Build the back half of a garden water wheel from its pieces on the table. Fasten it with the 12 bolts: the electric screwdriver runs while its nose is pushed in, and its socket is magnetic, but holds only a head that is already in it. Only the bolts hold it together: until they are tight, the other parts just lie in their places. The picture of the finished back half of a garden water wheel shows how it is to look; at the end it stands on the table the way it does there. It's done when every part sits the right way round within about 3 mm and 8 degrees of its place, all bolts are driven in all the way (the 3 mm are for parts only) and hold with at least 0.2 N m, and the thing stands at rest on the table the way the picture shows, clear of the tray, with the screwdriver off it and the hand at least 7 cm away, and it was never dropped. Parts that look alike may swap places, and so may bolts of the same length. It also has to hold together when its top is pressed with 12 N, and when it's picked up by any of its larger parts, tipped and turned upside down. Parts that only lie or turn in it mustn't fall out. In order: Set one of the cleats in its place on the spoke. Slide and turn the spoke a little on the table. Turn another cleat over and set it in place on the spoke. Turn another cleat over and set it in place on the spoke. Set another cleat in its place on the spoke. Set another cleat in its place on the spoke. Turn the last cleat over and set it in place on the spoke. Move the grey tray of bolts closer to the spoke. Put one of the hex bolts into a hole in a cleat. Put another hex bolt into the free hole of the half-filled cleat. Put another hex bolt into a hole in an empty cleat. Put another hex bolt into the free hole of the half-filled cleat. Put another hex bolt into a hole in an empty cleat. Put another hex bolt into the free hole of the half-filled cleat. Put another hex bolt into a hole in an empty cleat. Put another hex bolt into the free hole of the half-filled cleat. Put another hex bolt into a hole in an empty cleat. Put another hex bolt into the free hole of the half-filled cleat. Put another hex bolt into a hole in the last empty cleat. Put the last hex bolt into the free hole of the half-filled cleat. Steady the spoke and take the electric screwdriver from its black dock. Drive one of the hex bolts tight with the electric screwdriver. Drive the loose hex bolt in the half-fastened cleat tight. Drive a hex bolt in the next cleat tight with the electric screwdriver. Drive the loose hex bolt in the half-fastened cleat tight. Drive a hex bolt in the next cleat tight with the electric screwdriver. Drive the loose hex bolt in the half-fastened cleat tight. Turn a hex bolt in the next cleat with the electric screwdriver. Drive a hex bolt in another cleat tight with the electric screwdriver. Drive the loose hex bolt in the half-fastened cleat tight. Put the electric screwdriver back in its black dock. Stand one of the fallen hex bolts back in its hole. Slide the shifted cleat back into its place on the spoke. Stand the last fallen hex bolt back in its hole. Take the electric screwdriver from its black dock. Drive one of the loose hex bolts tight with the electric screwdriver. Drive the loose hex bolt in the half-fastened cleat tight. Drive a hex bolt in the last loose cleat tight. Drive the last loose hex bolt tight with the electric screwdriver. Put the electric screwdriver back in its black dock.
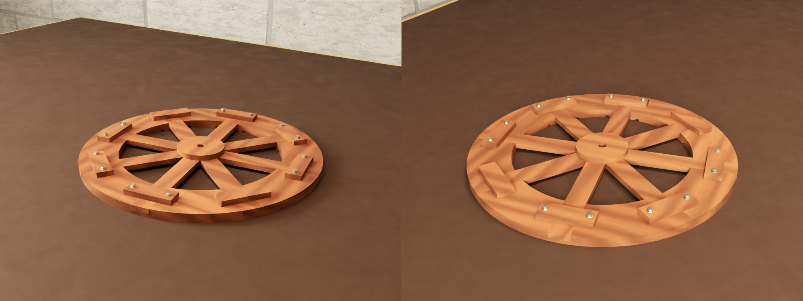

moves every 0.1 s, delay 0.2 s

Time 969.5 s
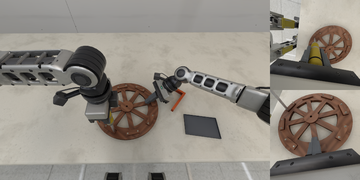C553 R512632327434573485477499597000e591568282 L476595291500600500497500600029e404546294 E500553

L500508500
hold
hold
L499508501
hold
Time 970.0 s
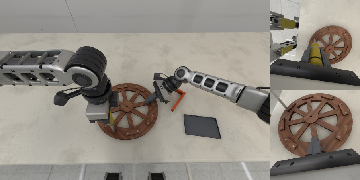C553 R512632327434574485477499597000e591568282 L476595291500600501497499600029e404546294 E500553

hold
L500508500
hold
L500508501
hold
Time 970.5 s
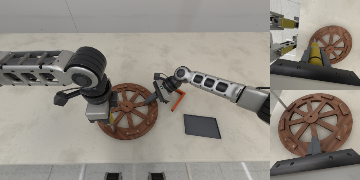C553 R512632327434574485477499597000e591568282 L476595291500600501497499600029e404546294 E500553

hold
hold
hold
hold
hold
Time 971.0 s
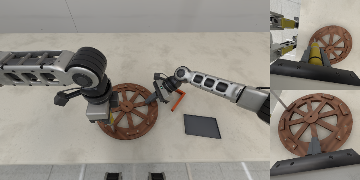C553 R512632327434574485477499597000e591568282 L476595291500600500498500600029e404546294 E500553

L500508501
hold
hold
hold
L499508501
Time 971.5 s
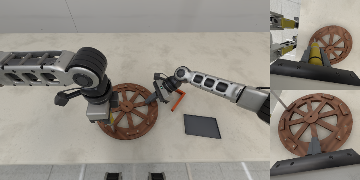C553 R512632327434574485477499597000e591568282 L476595291500600500498500600029e404546294 E500553

hold
hold
hold
hold
hold
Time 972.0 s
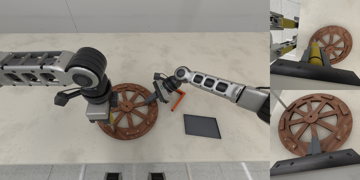C553 R512632327434574485477499597000e591568282 L476595291500600500498500600029e404546294 E500553

hold
L500507502
L500505502
L500503501
L499501500
L499499501
L500498501
L500497501
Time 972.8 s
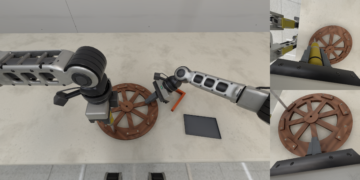C553 R512631327434573485477499597000e591568282 L476595291501600500497500600029e404546294 E500553

L500495501e500494502
L499491501
L498489501
L495489504
L491489507
